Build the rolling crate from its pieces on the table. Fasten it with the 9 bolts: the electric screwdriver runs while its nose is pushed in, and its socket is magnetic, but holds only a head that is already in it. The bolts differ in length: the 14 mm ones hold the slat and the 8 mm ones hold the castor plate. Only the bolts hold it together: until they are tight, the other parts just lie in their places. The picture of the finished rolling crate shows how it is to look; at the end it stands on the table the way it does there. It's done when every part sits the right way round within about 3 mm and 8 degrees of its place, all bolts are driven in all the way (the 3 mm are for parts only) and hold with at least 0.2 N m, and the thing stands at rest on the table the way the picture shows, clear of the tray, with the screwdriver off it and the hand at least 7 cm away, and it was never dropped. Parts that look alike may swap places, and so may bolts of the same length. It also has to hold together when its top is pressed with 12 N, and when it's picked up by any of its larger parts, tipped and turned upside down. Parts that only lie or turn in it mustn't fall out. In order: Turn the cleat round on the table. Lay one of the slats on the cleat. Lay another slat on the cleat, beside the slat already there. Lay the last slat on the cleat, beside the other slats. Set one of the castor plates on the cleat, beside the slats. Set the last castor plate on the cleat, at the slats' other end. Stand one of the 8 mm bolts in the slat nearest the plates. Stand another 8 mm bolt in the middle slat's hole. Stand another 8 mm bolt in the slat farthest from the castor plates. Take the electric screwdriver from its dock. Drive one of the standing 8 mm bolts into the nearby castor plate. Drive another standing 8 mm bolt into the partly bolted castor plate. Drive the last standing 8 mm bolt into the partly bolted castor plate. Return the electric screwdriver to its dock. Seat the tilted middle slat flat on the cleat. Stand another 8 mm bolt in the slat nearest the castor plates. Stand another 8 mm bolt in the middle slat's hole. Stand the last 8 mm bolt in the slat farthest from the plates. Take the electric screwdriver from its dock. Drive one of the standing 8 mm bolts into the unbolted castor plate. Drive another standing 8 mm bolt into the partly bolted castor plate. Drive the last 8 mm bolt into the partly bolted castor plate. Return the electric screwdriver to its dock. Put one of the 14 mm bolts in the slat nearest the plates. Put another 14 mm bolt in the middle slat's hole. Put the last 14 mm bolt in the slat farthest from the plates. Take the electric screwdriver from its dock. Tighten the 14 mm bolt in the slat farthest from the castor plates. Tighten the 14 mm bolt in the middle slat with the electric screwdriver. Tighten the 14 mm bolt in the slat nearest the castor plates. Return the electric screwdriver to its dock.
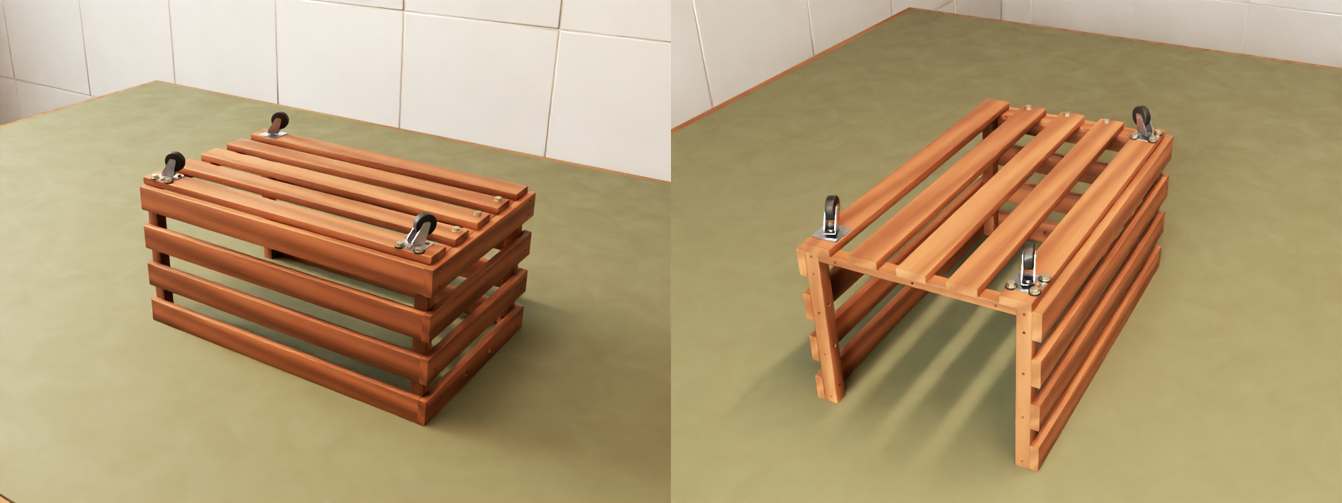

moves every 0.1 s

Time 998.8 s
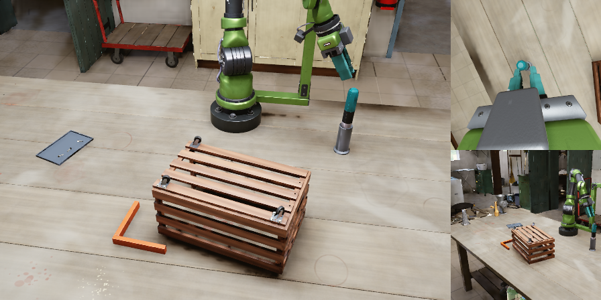C538 R577635508546587484459505409013e502573577

R484456479508514501500
R479462474509515501500
R476469470509516501500
R473477469509516501500
R469484469509516500500
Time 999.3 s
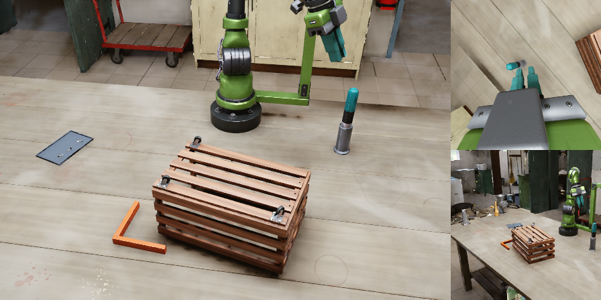C538 R564617492540591486433518428012e505571570

R465489469508516500500
R462493470508516501500
R459497470508516501500
R457500471507516501500
R455502474507516502500
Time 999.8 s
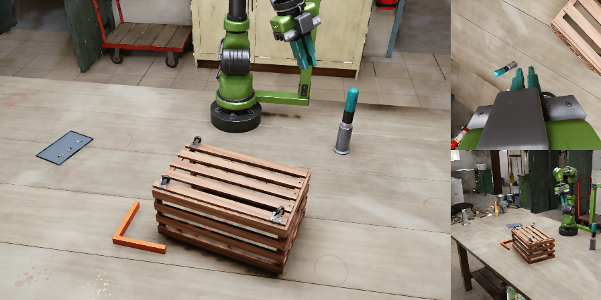C538 R541615476534593488414526455012e505570559

R453505476507516502500
R452507478506515501500
R451508482506515501500
R450510485506515502500
R450512487505514502500
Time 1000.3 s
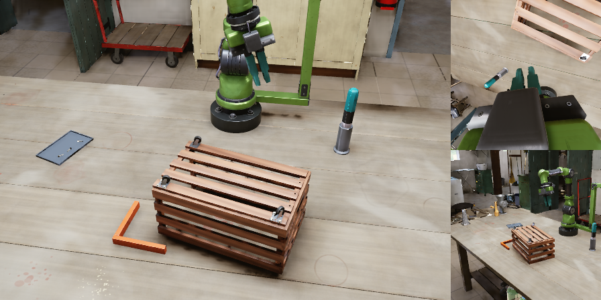C538 R514619465528595491405527486012e503570549

R449513489505514502500
R449512491505514502500
R449513494504513502500
R450515497504513501500
R450517500504514501500
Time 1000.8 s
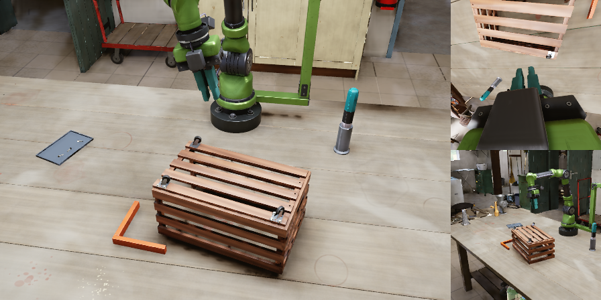C538 R489626461524597492404525511012e499571540

R449518501504513502500
R449518503504513502500
R450518506504513502500
R451519508504513502500
R452520509503513502500
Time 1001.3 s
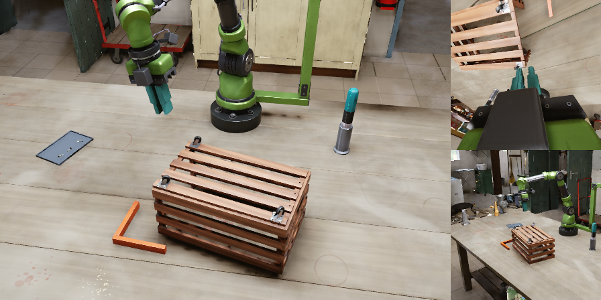C538 R458637464519598495410520539012e491574532

R453519512503513502500
R453519516503513502500
R453520519503513502500
R455520520503513502500
R456521521503512503500
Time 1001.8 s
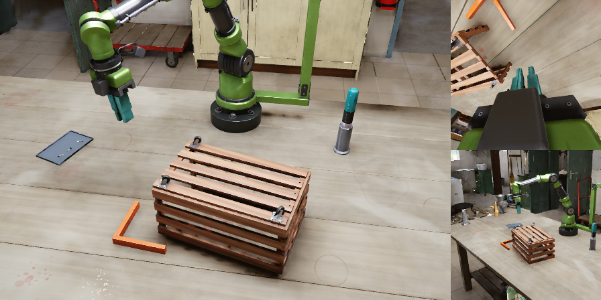C538 R432648473515599496422514561012e482578526

R457522524503512503500
R458522526503513502500
R459522526502513502500
R461523526502513502500
R462525528502513503500
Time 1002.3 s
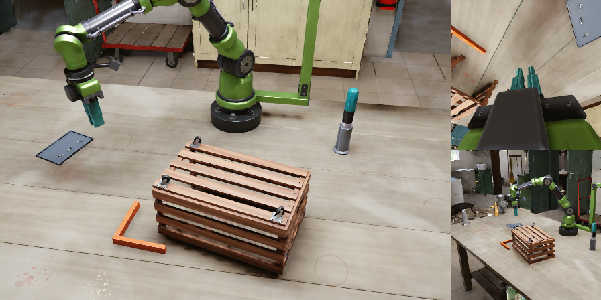C538 R409661487510599498439508579012e471584523

R463526529502514503500
R466526530502514503500
R468527532502513503500
R469527533502514503500
R470529534502515503500
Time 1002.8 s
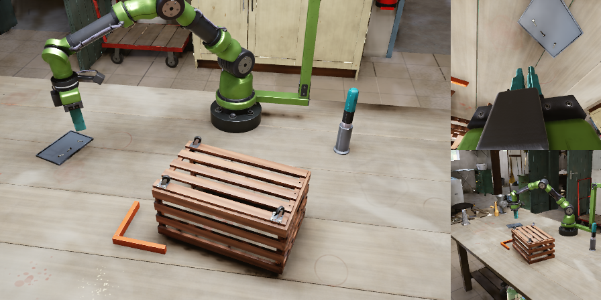C538 R390676505505600499462502593012e460591523

R472532535501515503500
R477532533501515503500
R482531528501514503500
R487528520501511502500
R491524513501508502500
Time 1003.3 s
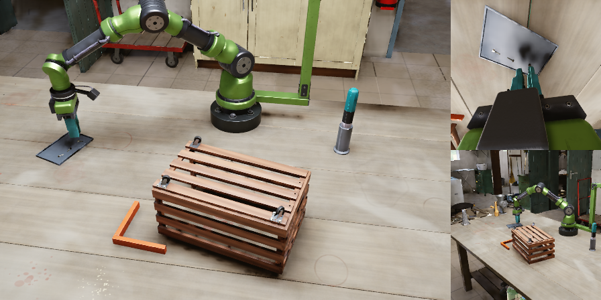C538 R380693519501600500487500599012e449600524

R495517506
R498512503
R500507501500500500500
hold
hold
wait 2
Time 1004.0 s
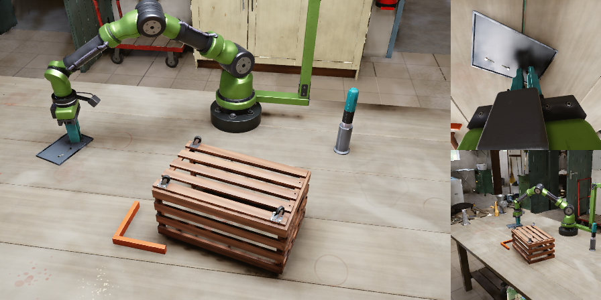C538 R379698521500600501489499599012e447603524

hold
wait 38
R500501501500501500500
R500502501500502500500
R500502501500502500500
R500503501500502501500
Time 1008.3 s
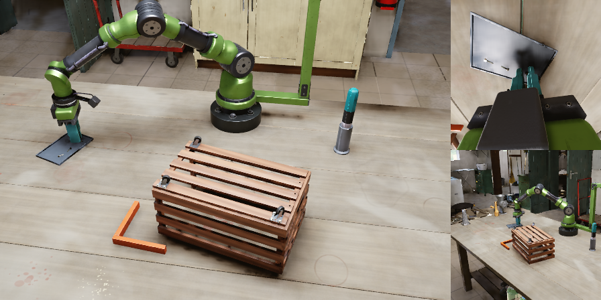C538 R379698521500600501491499600012e447603524

R500505501
R500504500
R500503500
R500502500
hold
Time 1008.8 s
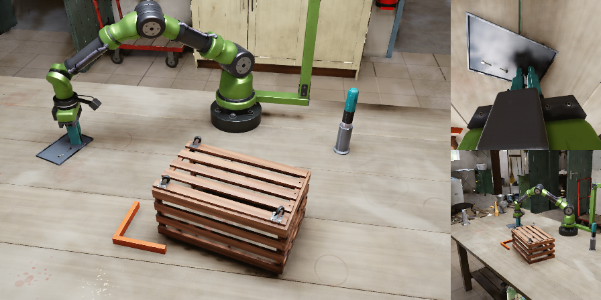C538 R379700521499600501492499600012e447604524

R500500500500500500496
hold
hold
R500500500500500500497
hold
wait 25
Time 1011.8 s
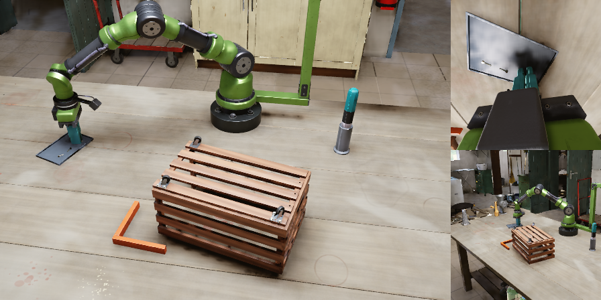C538 R379700521499600501492499600006e447604524

R500497500
R500494499
R501487498
R503480497499500501500
R508473494499499503500
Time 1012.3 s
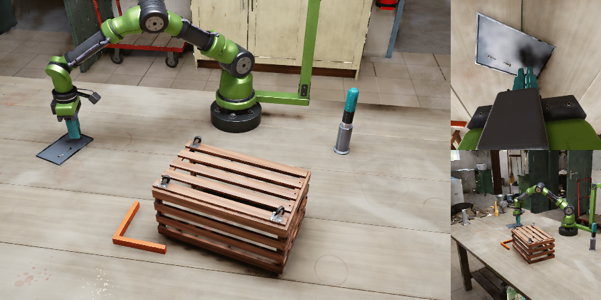C538 R380693520498600500492500600006e449601524

R514468490499499505500
R520467484499499507500
R526469480498499508500
R531473477498499508500
R534476476499499508500
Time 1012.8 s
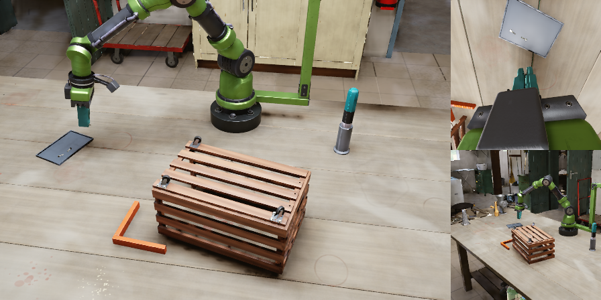C538 R394676510483598496489502599006e468584525

R536478474499499508500
R538479472498499508500
R538481472499499508500
R538482472499499508500
R537483471499499507500
